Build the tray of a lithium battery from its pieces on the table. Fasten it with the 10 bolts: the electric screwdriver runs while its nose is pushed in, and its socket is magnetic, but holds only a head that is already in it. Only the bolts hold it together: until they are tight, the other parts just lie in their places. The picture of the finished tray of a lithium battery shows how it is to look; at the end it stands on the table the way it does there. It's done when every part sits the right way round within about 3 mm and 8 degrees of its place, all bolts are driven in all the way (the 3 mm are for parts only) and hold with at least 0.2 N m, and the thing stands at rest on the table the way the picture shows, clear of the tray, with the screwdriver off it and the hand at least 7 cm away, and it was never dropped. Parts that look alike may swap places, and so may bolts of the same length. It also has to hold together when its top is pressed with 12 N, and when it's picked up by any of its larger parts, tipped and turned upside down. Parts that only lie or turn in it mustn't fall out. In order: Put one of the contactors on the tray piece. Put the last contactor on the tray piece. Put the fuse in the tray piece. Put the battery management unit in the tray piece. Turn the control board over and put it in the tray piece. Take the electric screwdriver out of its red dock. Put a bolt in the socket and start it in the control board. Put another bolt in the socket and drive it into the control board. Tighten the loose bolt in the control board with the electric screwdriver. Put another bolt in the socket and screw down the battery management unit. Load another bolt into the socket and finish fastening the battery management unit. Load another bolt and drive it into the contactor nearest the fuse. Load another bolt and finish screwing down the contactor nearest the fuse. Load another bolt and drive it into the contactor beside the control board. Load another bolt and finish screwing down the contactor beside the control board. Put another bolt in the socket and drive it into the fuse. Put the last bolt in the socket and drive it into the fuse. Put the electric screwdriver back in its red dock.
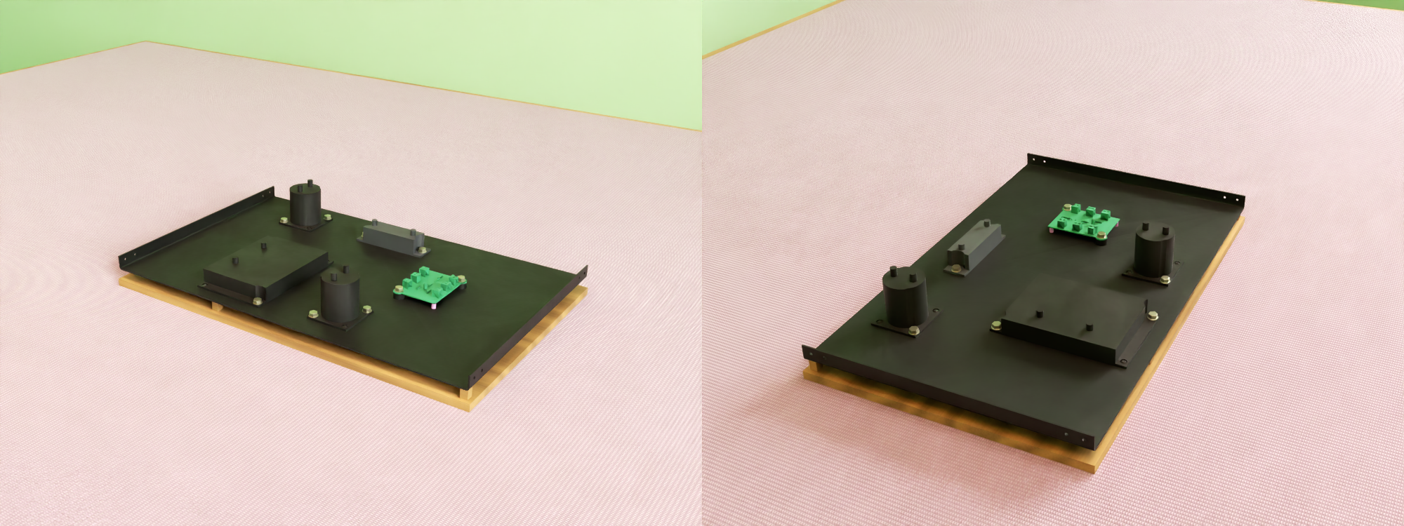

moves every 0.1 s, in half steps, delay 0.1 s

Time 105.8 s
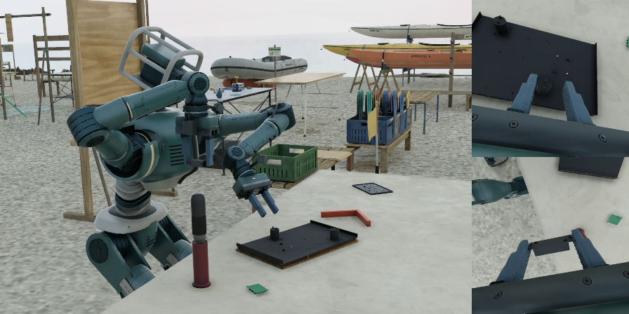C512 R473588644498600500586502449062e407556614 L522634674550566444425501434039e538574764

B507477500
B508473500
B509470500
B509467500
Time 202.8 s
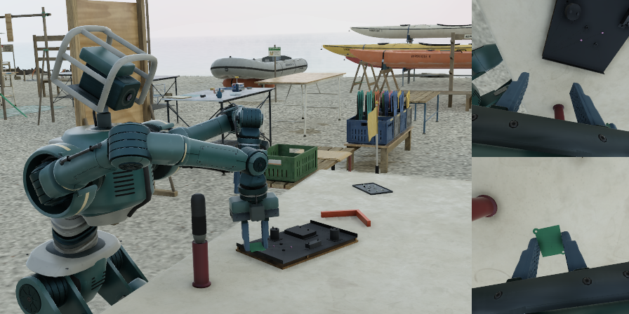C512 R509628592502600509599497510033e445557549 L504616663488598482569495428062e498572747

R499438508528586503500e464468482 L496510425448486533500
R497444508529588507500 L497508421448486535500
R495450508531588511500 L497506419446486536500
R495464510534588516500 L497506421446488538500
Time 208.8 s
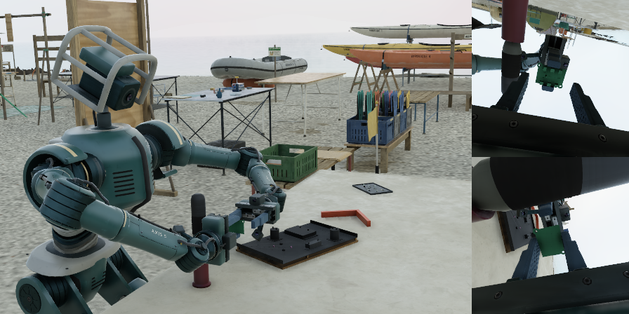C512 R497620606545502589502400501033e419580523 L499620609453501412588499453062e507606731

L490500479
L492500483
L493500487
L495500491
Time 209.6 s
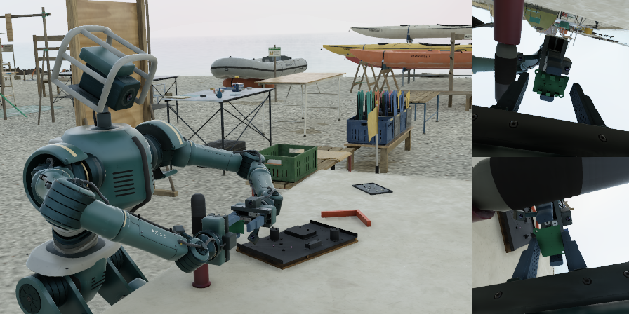C512 R497620605545502589502400501033e419580523 L496620603453500411589500453062e509607726

hold
L500500500500500500496
hold
L500500500500500500496
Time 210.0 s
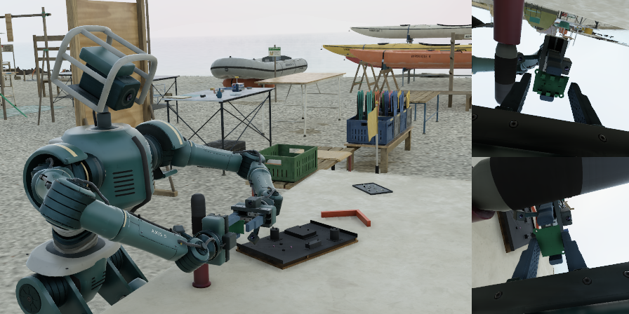C512 R497620606545502589502400501033e419580523 L496620603453500411589500453056e509607726

hold
L500500500500500500496
hold
L500500500500500500496
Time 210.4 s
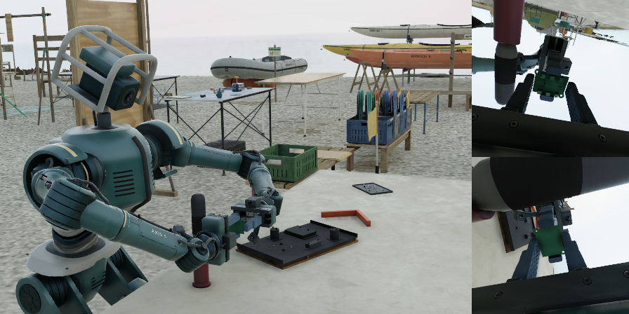C512 R497620606545502589502400501033e419580523 L496620603453500411589500453048e509607726

hold
L500500500500500500496
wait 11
R500500500500500500515
hold
hold
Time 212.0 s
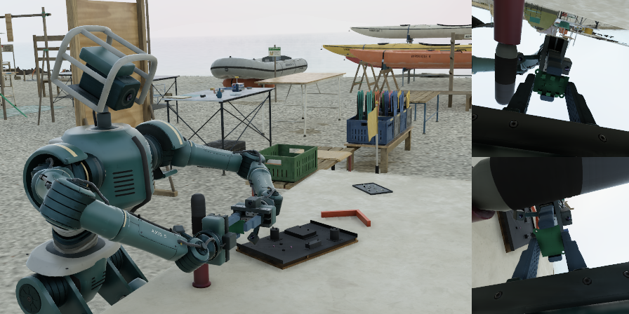C512 R497620605545502589502400501034e419580523 L496620603453500412588500453045e509607726

hold
hold
R498500496
R495500491e489508495
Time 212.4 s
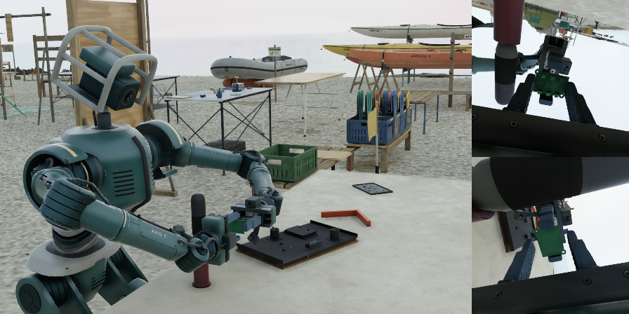C512 R497620605545502589502400501048e419580523 L496620603453500412588500453045e509607726

R490500481
R485500468e469508489
R481500456
R474498447e451506485
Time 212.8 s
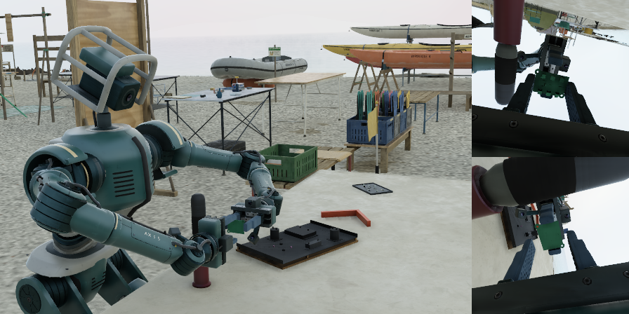C512 R495620600545502589502400501048e415581521 L496620603453500412588500453045e509608726

R470498440
R467502434e445504488
R469502436e445512490
R470500442
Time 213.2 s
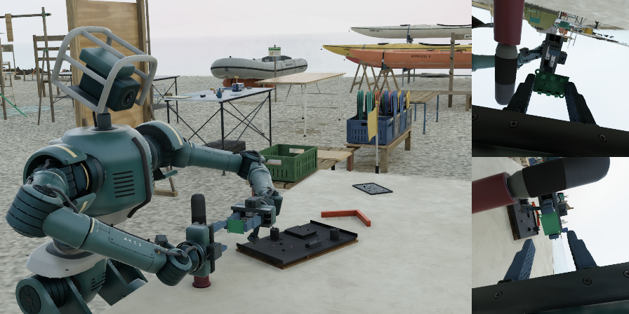C512 R488620588545502589502400501048e404581518 L496620603453500412588500453045e509608726

R477496455
R483500470
R492500483
hold
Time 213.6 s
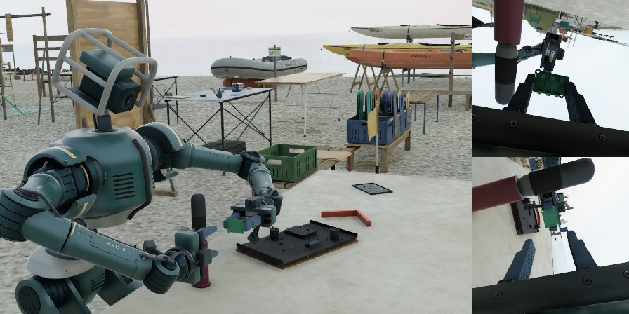C512 R484619579545502589502400501048e396583517 L496620603453500412588500453045e509608726

hold
hold
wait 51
L502500502502500498500
L505502507505500494500
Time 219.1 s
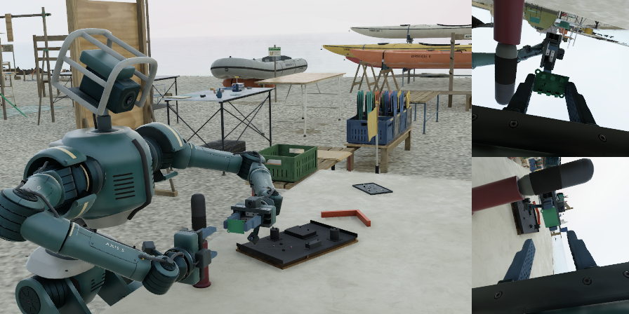C512 R484619579545502589502400501048e396583517 L496620603453500412588500453045e509608726

L509506513509500491500
L512512521518502486500
L521516532526502479500
L527522545535504470500
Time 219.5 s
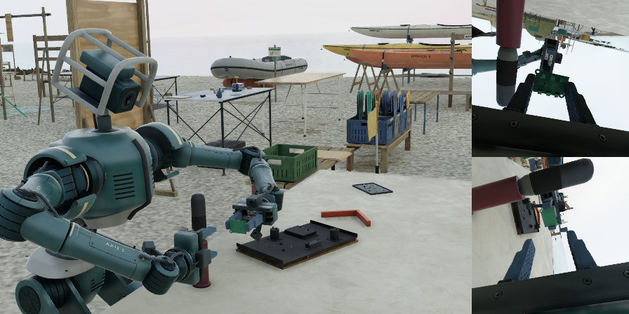C512 R484619579545502589502400501048e396583517 L498621606453509412588498453045e509603728

L534526556542506464500
L539528565548508461500
L545530571553508459500
L546532573553510457500
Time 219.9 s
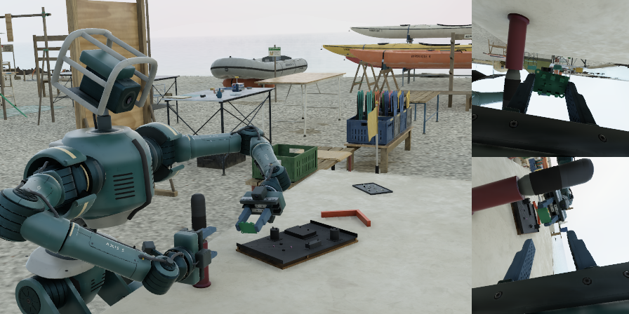C512 R484619579545502589502400501048e396583517 L505626617457544421585491448045e509586732

L548530576555512458500
L548528578557514460500
L548524578556514462500
L548524578556516464500
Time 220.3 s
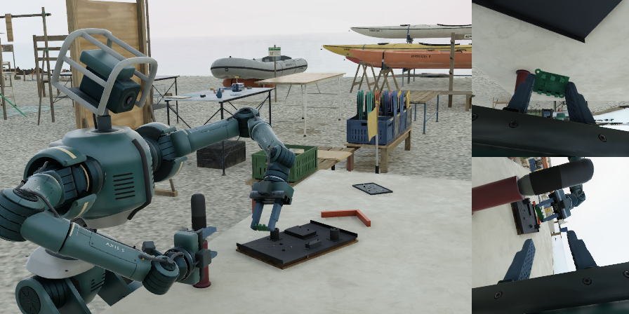C512 R484619579545502589502400501048e396583517 L515632633471581449577488438045e507572732

L546524573554516466500
L539526565547514471500e505476472
L530526554541512476500
L524530539532510483500e509498477
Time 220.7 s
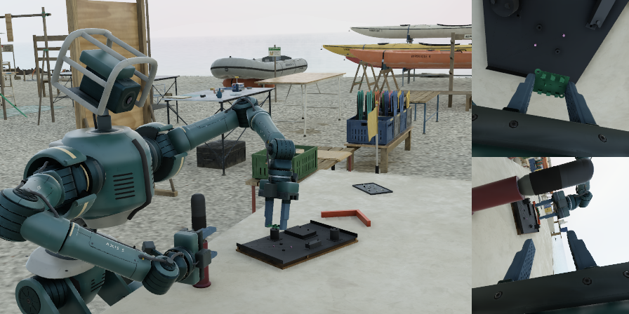C512 R484619579545502589502400501048e396583517 L525637649490598485569496428045e507564727

L517530526521508488500e510514483
L510532515513504493500
L503528508
L500524502
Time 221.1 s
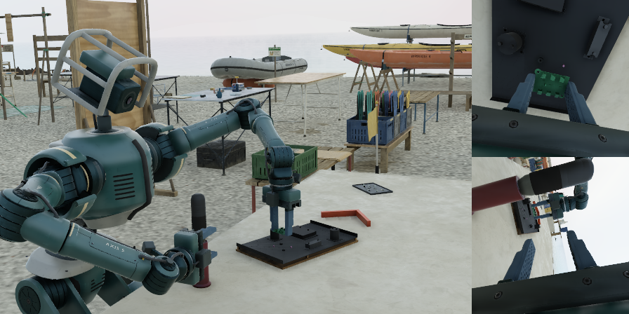C512 R484619579545502589502400501048e396583517 L529643655499600502565502424045e509565723

L500520502
L500514500
L500508500
hold
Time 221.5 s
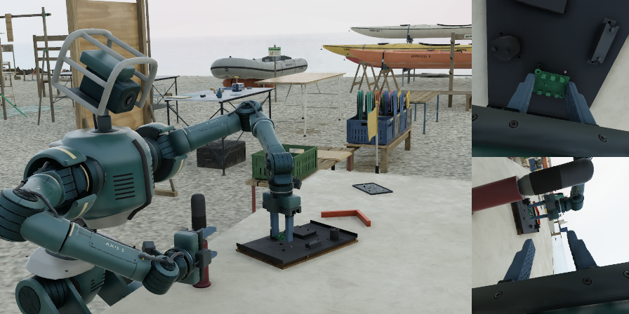C512 R484619579545502589502400501048e396583517 L529647656499600503565503424045e509567723

hold
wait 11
L500502500
L500506500
L500510500
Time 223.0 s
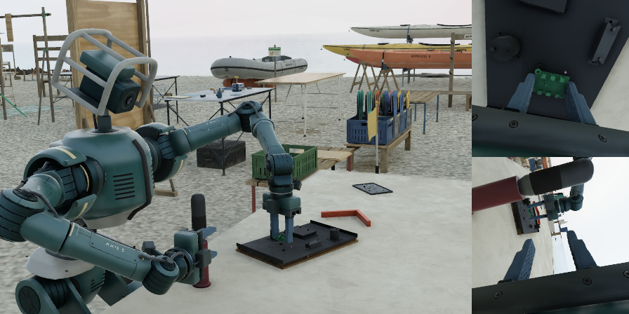C512 R484619579545502589502400501048e396583517 L529648656499600502565502424045e510567723

L500512500502502500500
L498512500
L498512500
L500510500
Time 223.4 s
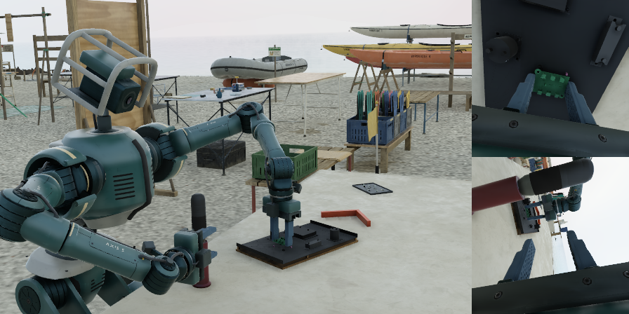C512 R484619579545502589502400501048e396583517 L529650655499600503564503423045e510568722

L500508500
L500506500
L500506500
hold
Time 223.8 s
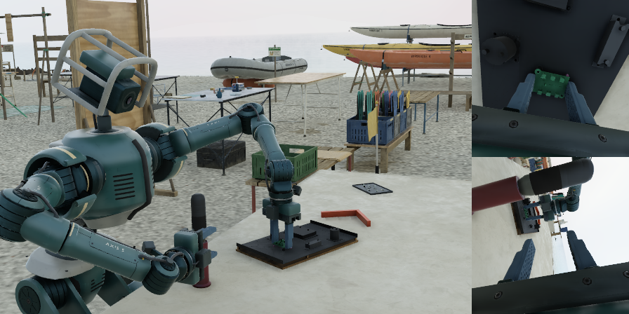C512 R484619579545502589502400501048e396583517 L529652656499600503564503423045e510568722

L500504500
L500506500
L500500500
hold
hold
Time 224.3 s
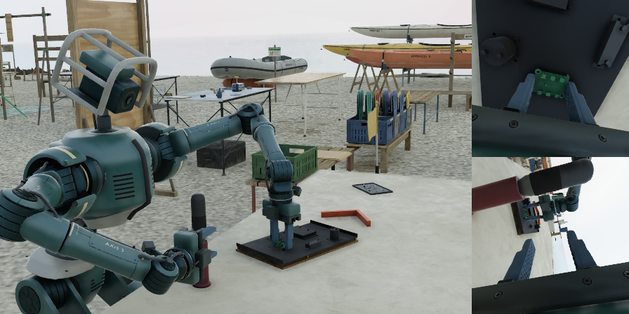C512 R484619579545502589502400501048e396583517 L529652656499600503564503423045e511569722

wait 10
L502500498
Le502510502
hold
hold
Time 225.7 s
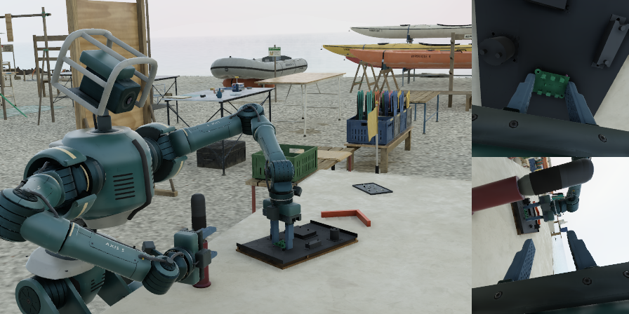C512 R484619579545502589502400501048e396583517 L529652655499600503564503423045e511569722

hold
hold
hold
hold
hold
hold
hold
hold
hold
hold
hold
L500500502
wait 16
L500500500500500502514
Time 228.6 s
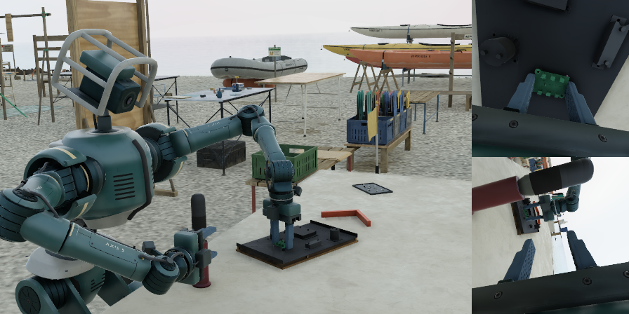C512 R484619579545502589502400501048e396583517 L529652656499600503564503423045e511570722

L500500500500500502513
hold
hold
L500498500
L500492500
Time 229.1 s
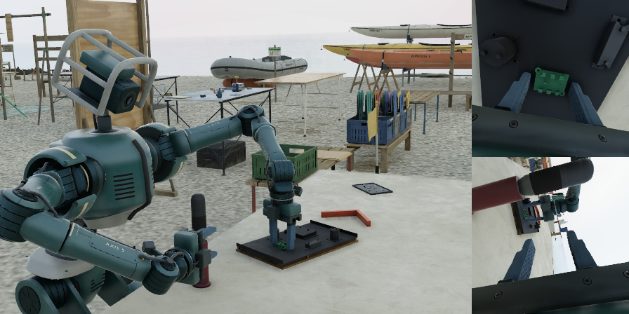C512 R484619579545502589502400501048e396583517 L529652656498600503564504423058e511570722

L498480500
L498466500
L500456500
L500448500
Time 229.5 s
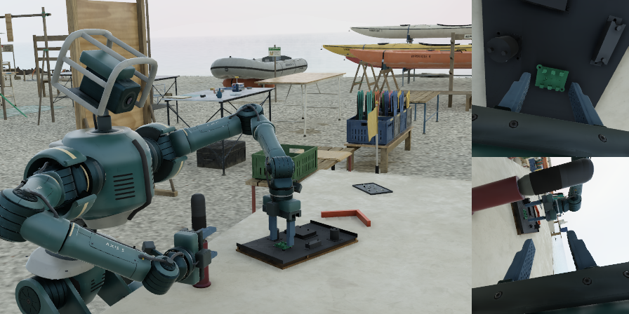C512 R484619579545502589502400501048e396583517 L529648656498600503564504423058e510569723

L500450500
L500458500
L500472500
hold
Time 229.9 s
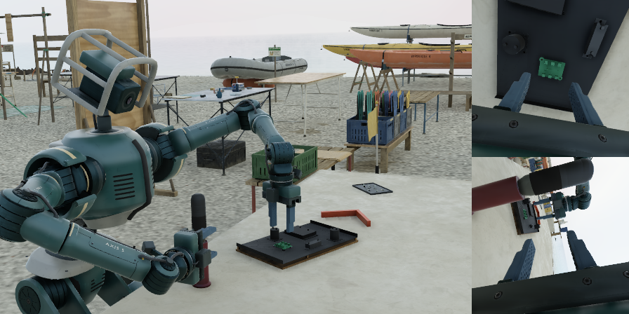C512 R484619579545502589502400501048e396583517 L529638656498600503564504423058e508565724

L502496500
hold
L500500500
hold
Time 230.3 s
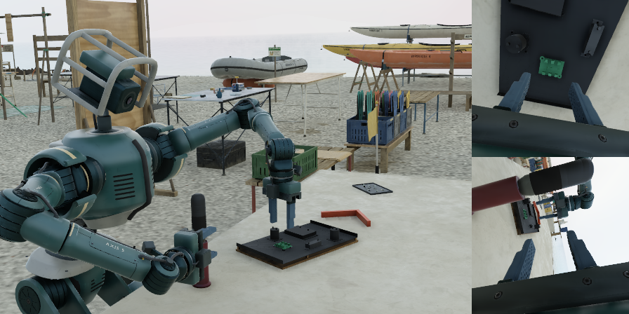C512 R484619579545502589502400501048e396583517 L529637656498600503564504423058e508565725

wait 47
R500498500
R500492500 L500492500e500488500
R500478500e500478500 L500478500e500474500
R500466500e500464500 L500464500e500462500
R500456500e500454500 L500454500e500454500
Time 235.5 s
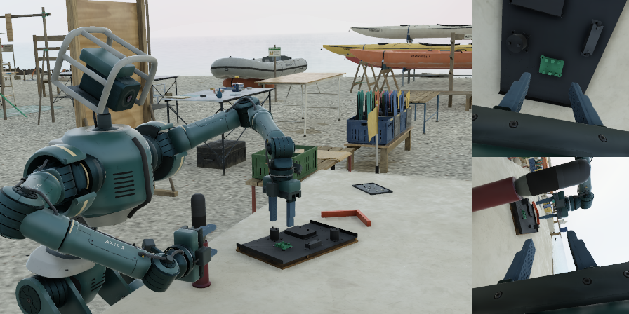C512 R484617579545502589502400501048e395581517 L529634656498600503564504423058e508562725

R500444500e500444500 L500444500e500444500
R500436500e500436500 L500436500e500436500
R500432500e500430500 L500432500e502430500
R500430500e502428498 L500430500e504426500
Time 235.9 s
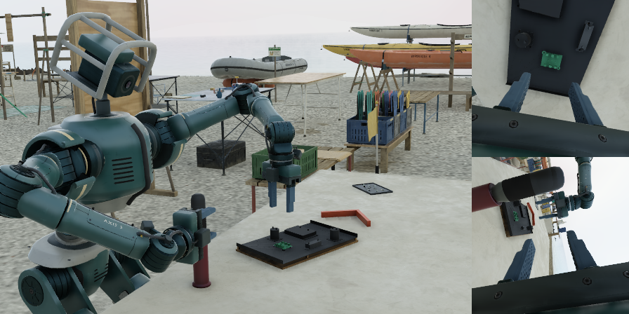C512 R484606579545502589502400501048e395569517 L529623656498600503564504423058e508551724

R500428500e500428498 L500430500e506426501
R500432500e500432496 L500432500e510428503
R500440502e502438496 L500440500e514434504
R500448502e503446494 L500448500e516440504
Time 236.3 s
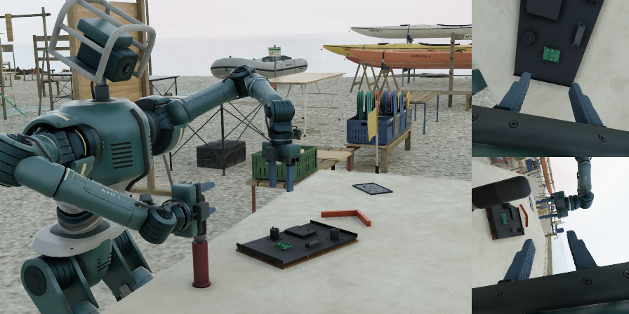C512 R484591579545502589502400501048e395555518 L529608656498600503564504423058e506537724

R500458500e501456494 L500460500e518450504
R500470500e501470494 L500472500e517464506
R500484498 L500486500e517478506
R500496500e500496496
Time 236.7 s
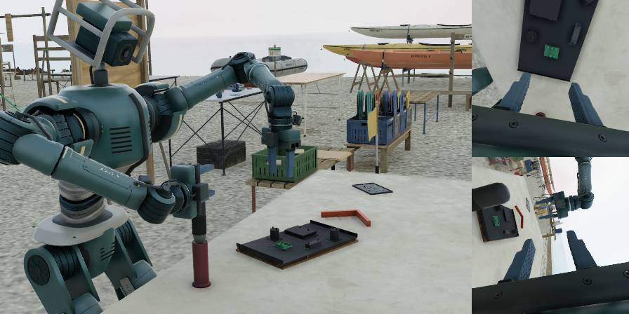C512 R484582579545502589502400501048e395545518 L529599656498600503564504423058e506528724

hold
hold
hold
hold
